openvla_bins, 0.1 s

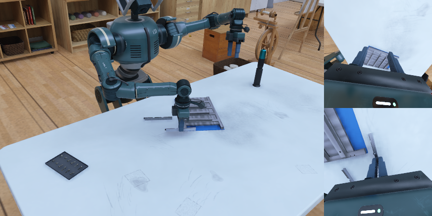R 87 92 1385, -2 84 54, 9 54 -84, 6. L 385 -289 1631, -4 95 32, 35 32 -88, 58. Base. Camera 1575, 3 -86 -50

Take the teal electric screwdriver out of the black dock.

128 132 129 126 126 128 0 143 121 137 132 123 126 135 128 128 128
